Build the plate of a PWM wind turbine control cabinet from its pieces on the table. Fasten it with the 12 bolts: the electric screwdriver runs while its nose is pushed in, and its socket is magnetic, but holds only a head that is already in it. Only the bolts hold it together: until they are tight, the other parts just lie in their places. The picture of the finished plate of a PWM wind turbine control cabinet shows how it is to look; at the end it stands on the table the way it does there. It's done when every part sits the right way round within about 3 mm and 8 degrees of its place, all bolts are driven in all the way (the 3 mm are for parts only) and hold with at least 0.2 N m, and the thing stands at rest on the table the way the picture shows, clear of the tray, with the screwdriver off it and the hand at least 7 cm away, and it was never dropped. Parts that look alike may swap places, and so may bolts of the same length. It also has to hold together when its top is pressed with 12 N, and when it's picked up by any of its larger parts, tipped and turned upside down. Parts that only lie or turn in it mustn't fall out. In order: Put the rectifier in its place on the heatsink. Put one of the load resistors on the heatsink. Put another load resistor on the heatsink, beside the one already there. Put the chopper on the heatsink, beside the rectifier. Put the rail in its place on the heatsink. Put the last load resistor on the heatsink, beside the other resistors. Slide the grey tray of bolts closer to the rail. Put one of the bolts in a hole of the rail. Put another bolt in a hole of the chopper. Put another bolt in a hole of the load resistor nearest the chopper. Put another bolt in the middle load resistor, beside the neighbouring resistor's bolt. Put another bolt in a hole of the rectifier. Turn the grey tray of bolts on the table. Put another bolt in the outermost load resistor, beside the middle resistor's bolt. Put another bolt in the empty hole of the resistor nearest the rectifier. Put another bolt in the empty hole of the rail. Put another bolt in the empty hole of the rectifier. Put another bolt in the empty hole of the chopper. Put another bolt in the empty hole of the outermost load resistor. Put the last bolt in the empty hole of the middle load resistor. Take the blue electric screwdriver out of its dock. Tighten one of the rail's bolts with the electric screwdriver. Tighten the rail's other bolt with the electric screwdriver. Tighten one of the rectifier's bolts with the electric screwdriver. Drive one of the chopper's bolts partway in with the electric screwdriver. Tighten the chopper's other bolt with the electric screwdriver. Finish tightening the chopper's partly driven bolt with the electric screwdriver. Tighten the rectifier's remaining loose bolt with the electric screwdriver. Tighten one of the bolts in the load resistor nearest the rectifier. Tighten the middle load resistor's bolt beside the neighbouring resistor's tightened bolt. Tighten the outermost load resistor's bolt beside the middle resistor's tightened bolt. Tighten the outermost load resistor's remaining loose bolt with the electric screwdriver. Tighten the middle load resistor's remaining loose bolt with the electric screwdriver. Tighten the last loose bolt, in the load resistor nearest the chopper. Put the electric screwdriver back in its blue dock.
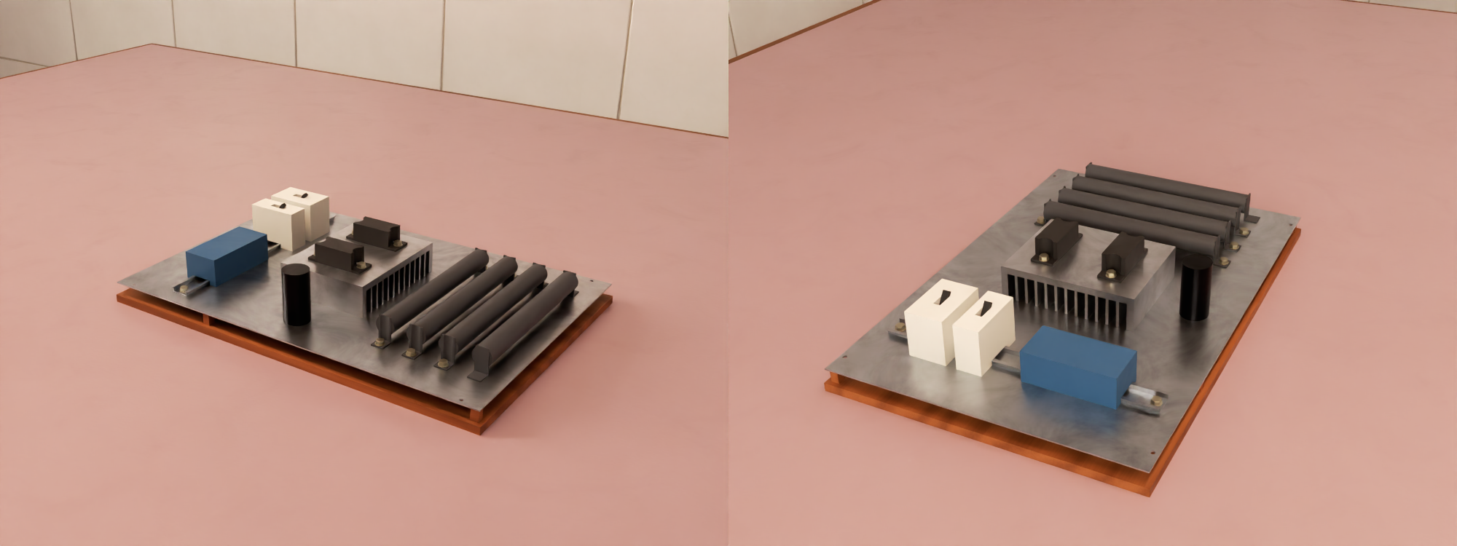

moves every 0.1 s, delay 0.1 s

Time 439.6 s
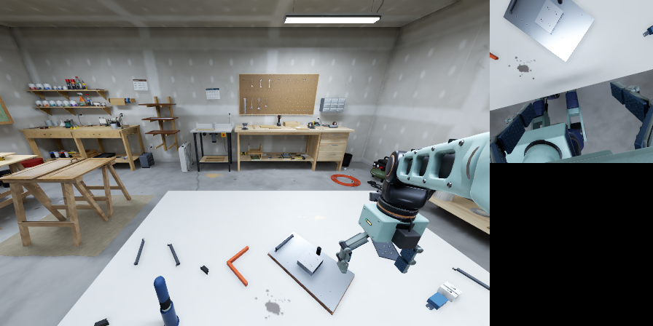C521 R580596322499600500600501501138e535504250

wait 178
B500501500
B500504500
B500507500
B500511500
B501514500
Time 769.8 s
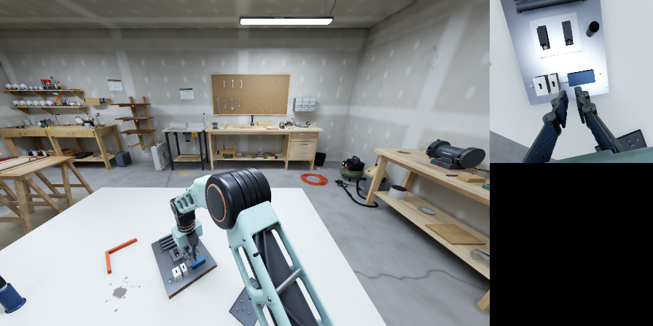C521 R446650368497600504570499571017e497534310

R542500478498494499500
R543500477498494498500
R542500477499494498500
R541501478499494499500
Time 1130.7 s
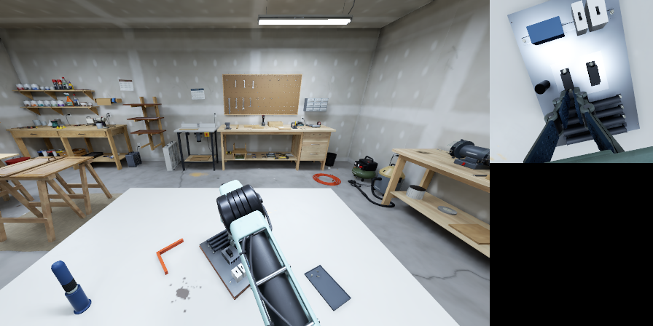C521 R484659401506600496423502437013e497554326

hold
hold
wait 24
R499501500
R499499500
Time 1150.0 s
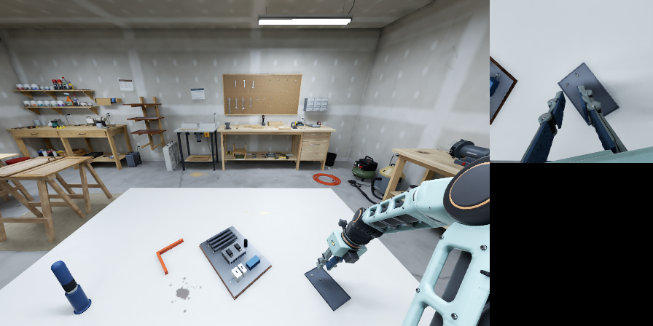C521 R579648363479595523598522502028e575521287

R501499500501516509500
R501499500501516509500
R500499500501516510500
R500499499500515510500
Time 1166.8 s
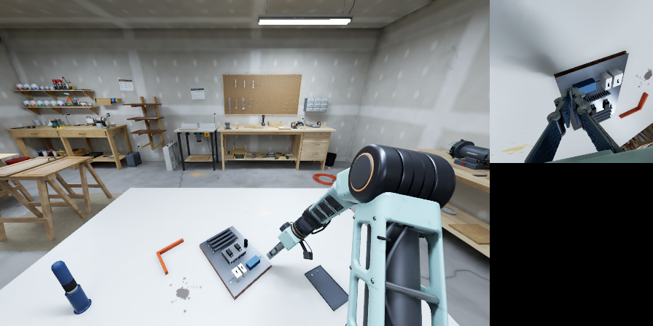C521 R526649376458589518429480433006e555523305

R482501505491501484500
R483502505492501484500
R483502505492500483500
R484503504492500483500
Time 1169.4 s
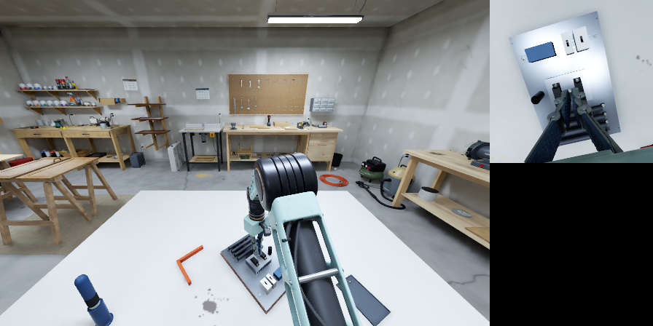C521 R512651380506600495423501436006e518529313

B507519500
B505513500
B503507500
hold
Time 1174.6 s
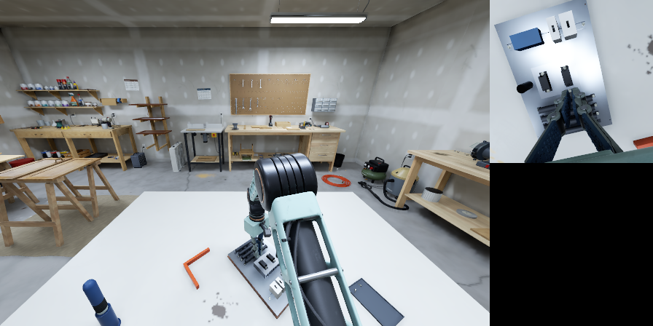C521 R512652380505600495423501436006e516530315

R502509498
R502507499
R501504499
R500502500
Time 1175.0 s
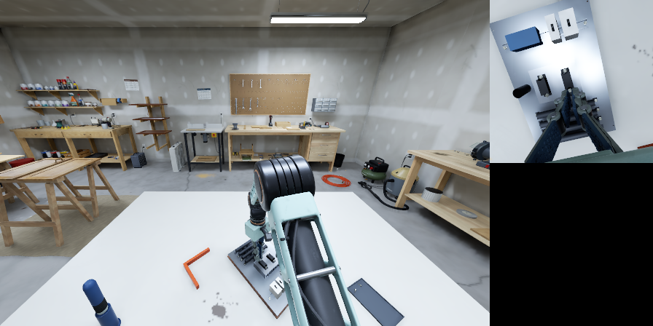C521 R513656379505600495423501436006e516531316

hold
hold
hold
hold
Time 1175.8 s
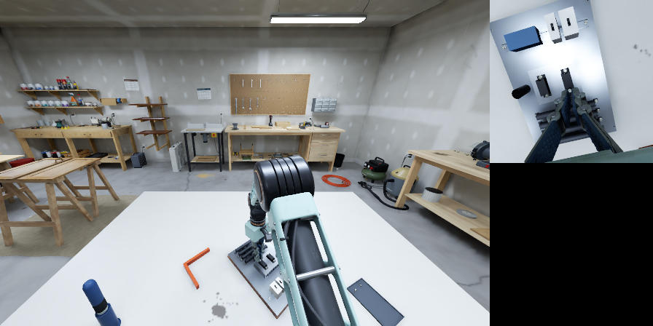C521 R513657379505600495423501436006e516531316

hold
hold
hold
hold
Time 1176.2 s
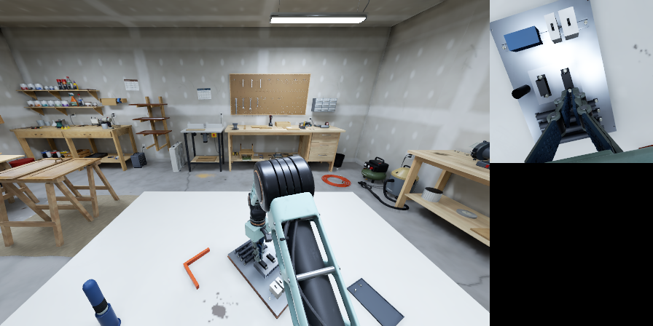C521 R513657379505600495423501436006e516531316

hold
hold
hold
hold
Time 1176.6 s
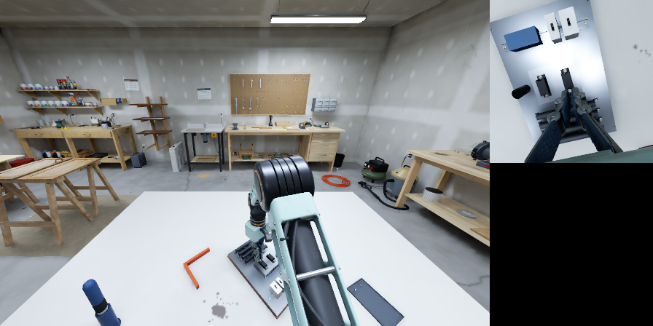C521 R513657379505600495423501436006e516531316

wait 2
R500501500
hold
R500501500
R500501500
R500502500
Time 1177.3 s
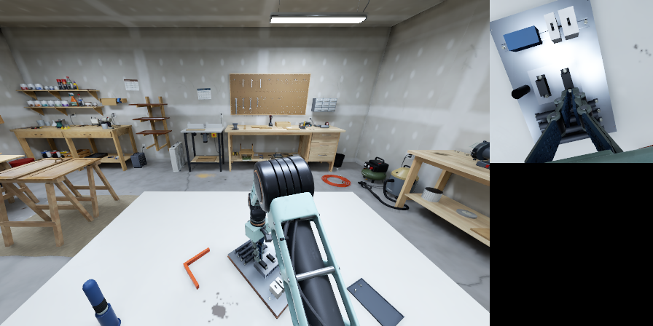C521 R513657379505600495423501436006e516531316

hold
R500500500
hold
hold
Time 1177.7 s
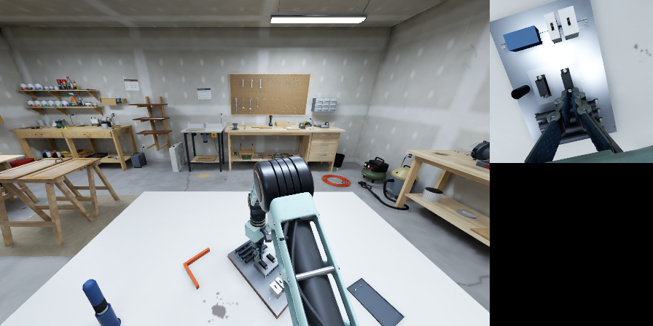C521 R513657379505600495423501436006e516532316

hold
hold
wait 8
R500499500
hold
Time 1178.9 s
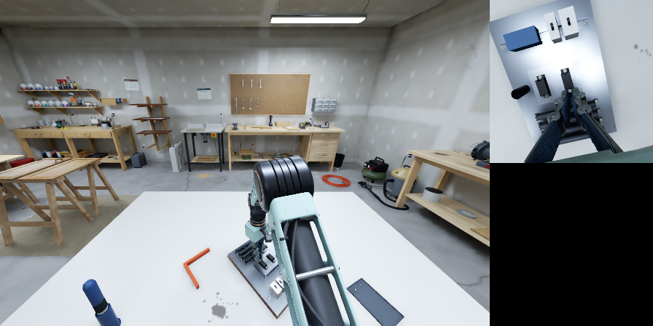C521 R513657379505600495423501436006e516531316

R500499500500500501500
hold
R500500500500500501500
hold
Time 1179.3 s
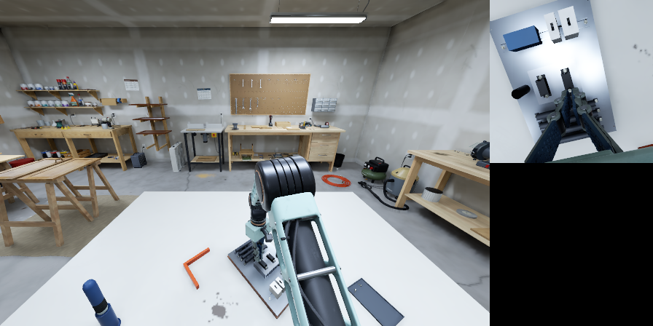C521 R513657379504600495423500436006e516531316

R500502500
hold
hold
hold
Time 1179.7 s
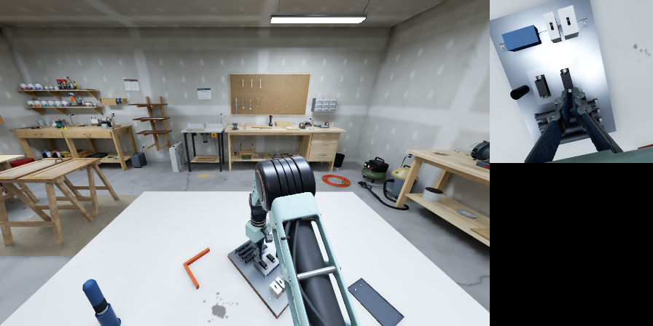C521 R513657379504600495423500436006e516531317

hold
hold
hold
hold
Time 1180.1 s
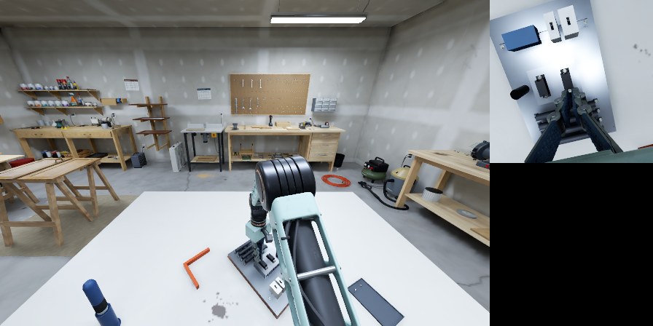C521 R513658379504600495423500436006e517531317

hold
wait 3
R500501500
R500502500
hold
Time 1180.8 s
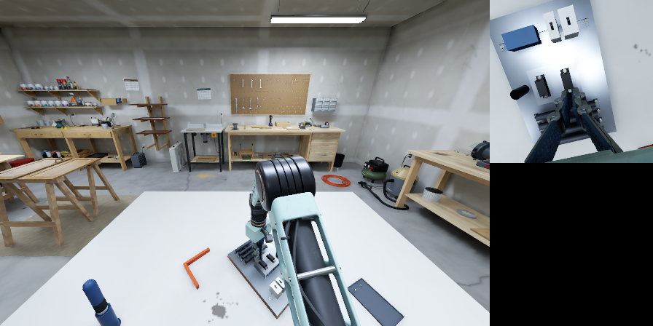C521 R513658379504600495423500436006e516532317

R500501500
R500501500
hold
R500501500
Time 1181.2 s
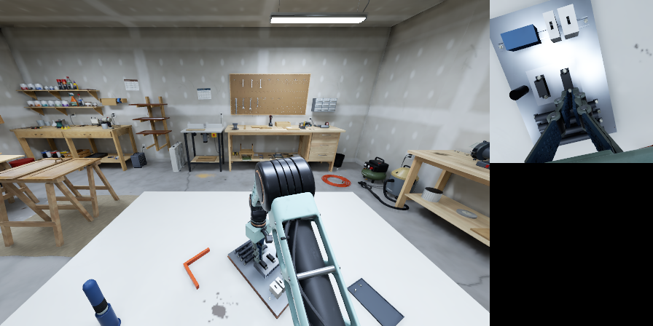C521 R513658379504600495423500436006e516532317

R500502500
hold
R500500500
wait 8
R500501500
R500502500500500499500
R499503500
R499502501
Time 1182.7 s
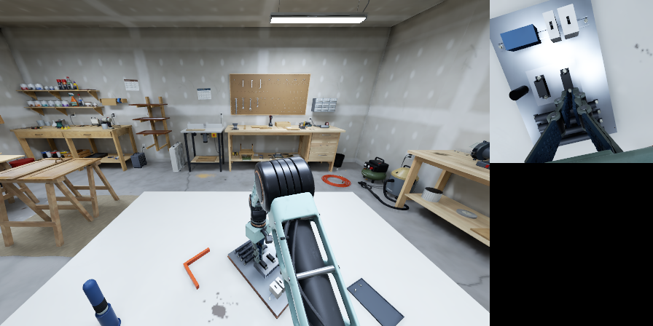C521 R513659379504600495423500436006e516532317

R499502500
R499501500
R500501499
R501501500
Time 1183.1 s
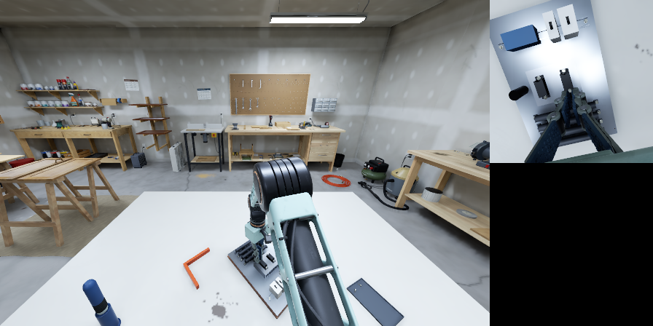C521 R513659379505600495423501436006e516532317

hold
R501502501
R500501501
hold
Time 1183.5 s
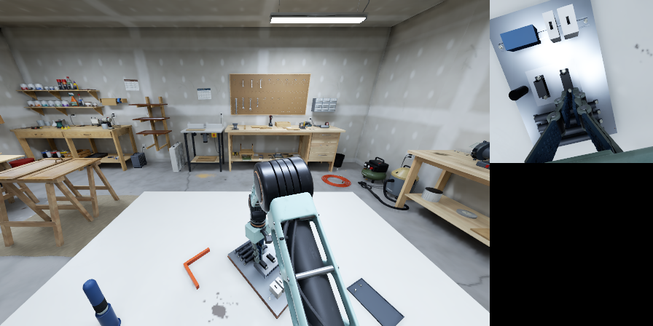C521 R513659379505600495423500436006e516532317

hold
hold
hold
R500502500
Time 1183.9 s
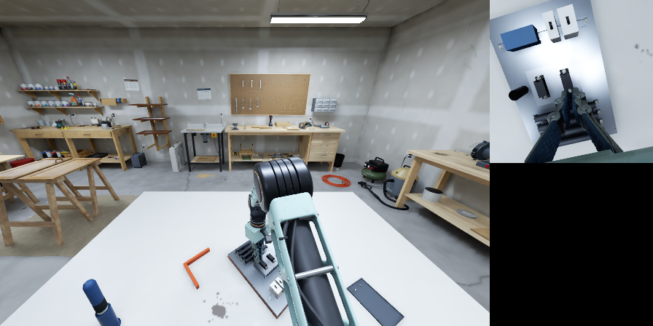C521 R513659379505600495423500436006e516532317

hold
hold
hold
hold
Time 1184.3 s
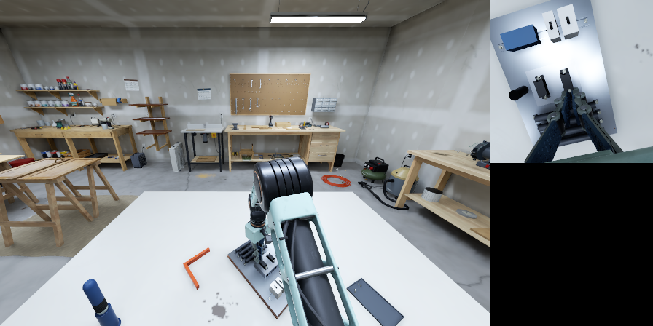C521 R513659379505600495423500436006e516532317

Re482503497
hold
R500502500500500499514
R500501500500500500503
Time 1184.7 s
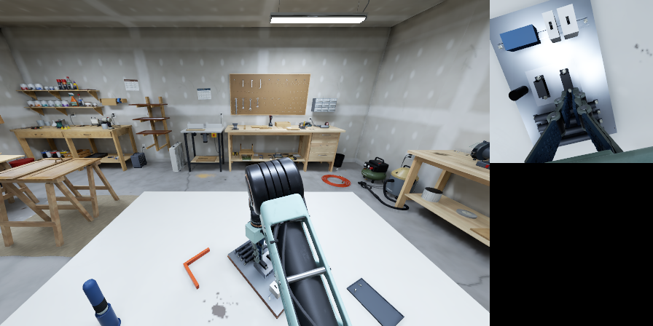C521 R513659379505600495423500436006e512533316

R500500501500500500506
hold
hold
hold
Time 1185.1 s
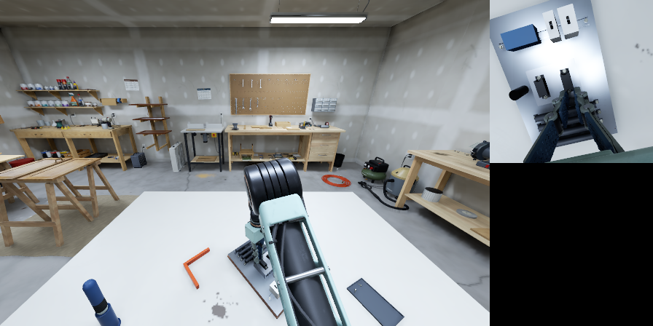C521 R513659379505600495423500436013e511533316

hold
hold
hold
hold
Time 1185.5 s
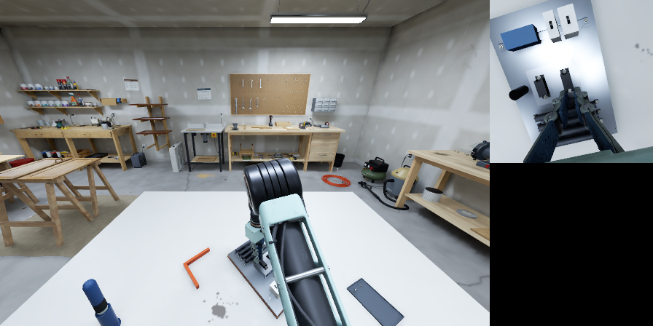C521 R513659379505600495423500436013e511533316

hold
hold
hold
hold
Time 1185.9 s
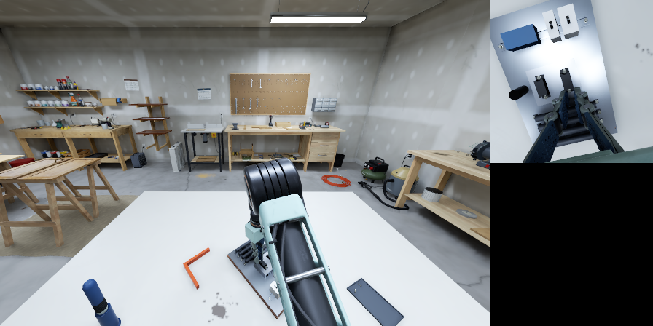C521 R513659379505600495423500436013e511533316

hold
hold
hold
hold
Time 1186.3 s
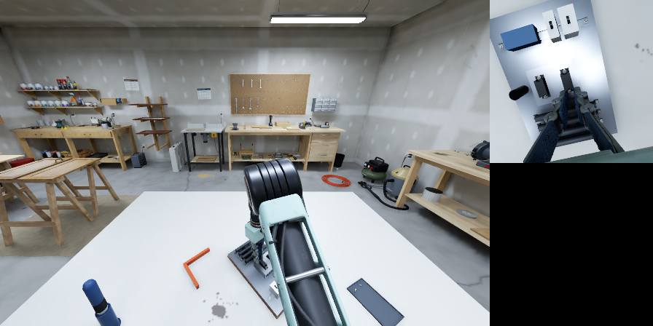C521 R513659379505600495423500436013e511533316

hold
hold
hold
hold
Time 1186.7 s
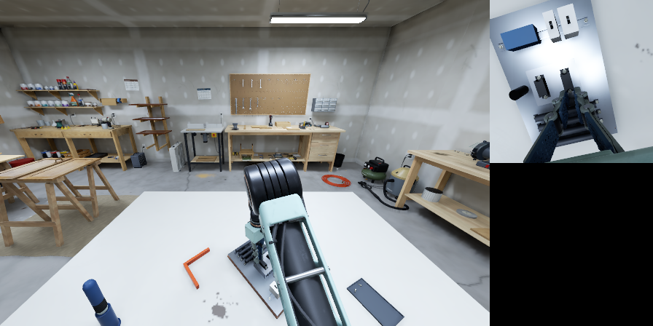C521 R513659379505600495423500436013e511533316

hold
hold
hold
hold
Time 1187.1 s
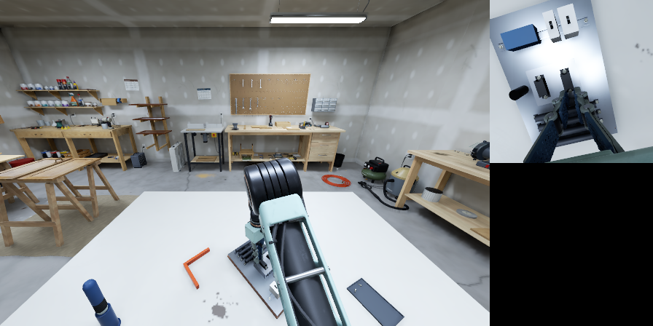C521 R513659379505600495423500436013e511533316

R500498500
R499495500
R499492500
R501490501
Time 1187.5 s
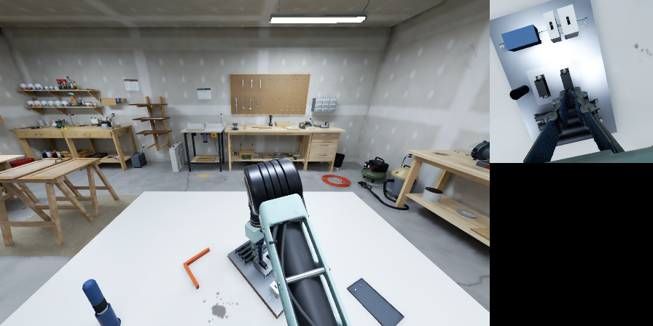C521 R513658379505600495423500436013e511532316

R503488501500500501515
R509488499500501504500
R518488496499501506500
R529489493499501508500
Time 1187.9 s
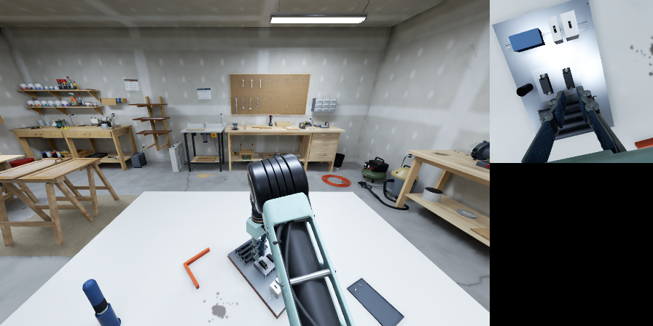C521 R514653379502600495423499436030e514530314

R538492491499502511500
R544495489499502513500
R546497489500502513500
R546498489502502513500
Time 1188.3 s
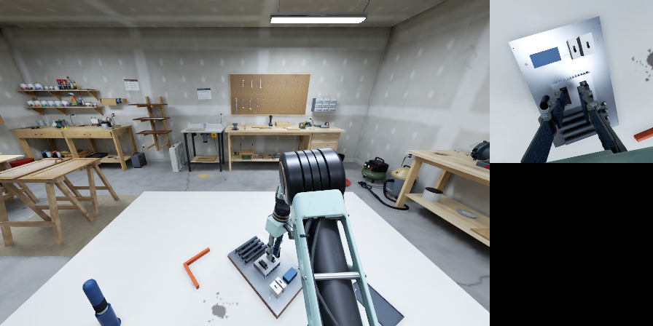C521 R530649376487599494423486438028e529526313

R548497488503503512500
R547498488505503512500
R547499489508503511500
R547499489510503510500
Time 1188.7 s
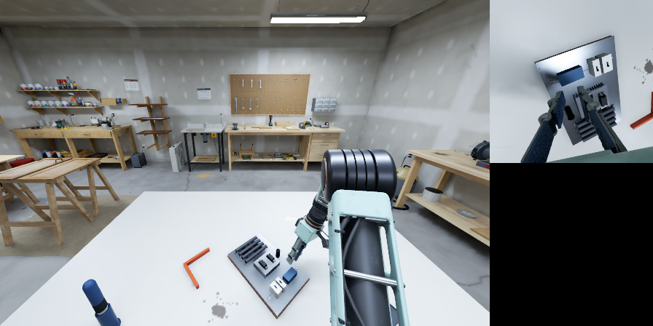C521 R551648371468595499424474440028e547526311

R546500489511503509500
R546501489513504509500
R543500490515504508500
R542499490516505507500
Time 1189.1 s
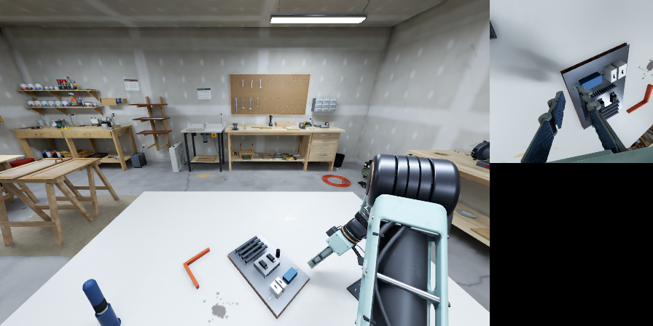C521 R572648366454587517425473440028e564527306

R539501491516505506500
R537502492517505505500
R534502493517505505500
R532503493517505505500
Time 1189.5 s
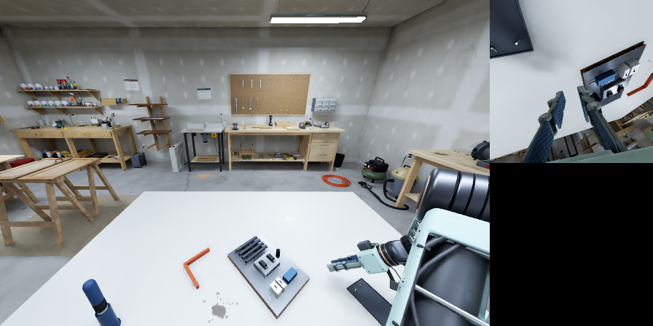C521 R590648362448575541423480439028e580531298

R531504493517505505500
R530506493517505505500
R528509493517505505500
R527515493517505504500
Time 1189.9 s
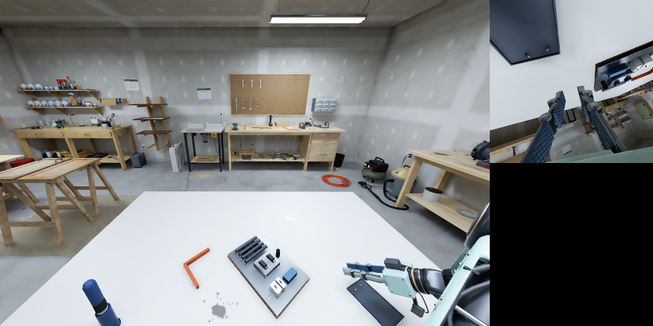C521 R604650359447557562420489441028e596540290

R527519494516505504500
R523521495514504504500
R518520495511503503500
R512516496507503502500
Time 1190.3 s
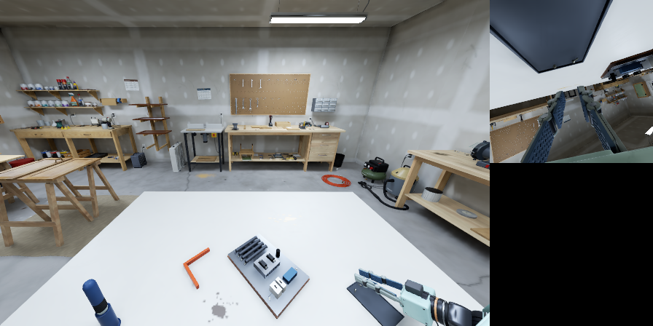C521 R616659356448535578417498445028e613561282

R506511498504502501500
R502506500
hold
R501501500
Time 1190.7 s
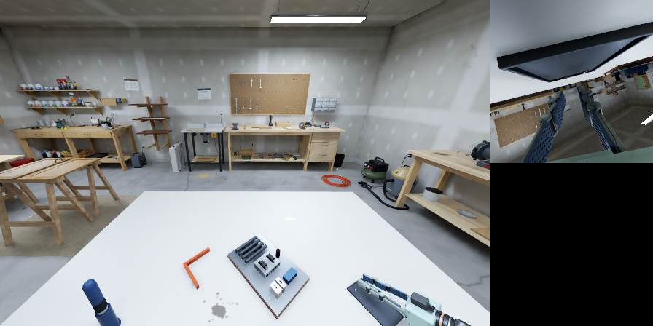C521 R618663355449530580416499446028e615566281

hold
R500500500
hold
hold
hold
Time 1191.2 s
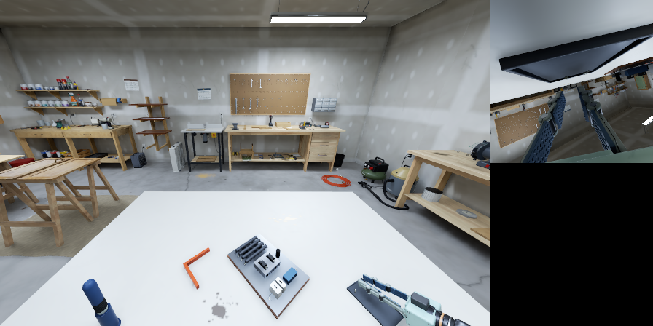C521 R619663355449530580415500447028e615566281

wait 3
R500501500500500500491
R500502500
R500504501500500500483
R500506501
R500508501500499500500
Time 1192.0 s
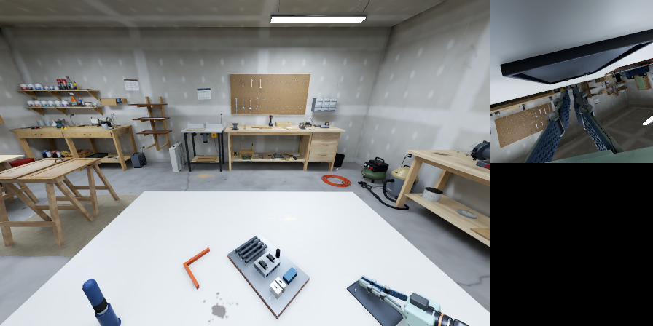C521 R619664356449530580415500447011e616567281

R500508500
R500508500
R500507500
R500507500
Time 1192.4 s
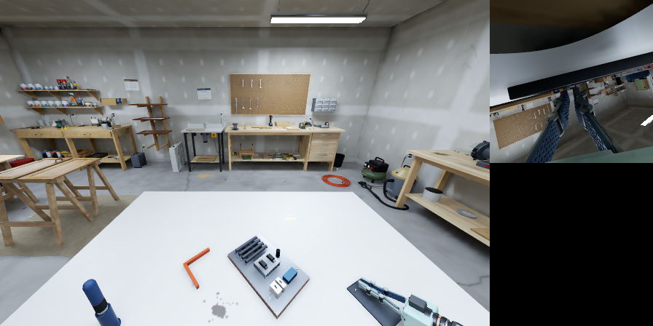C521 R619667356448530580416500446011e616570281

R500505500
hold
R500501500
hold
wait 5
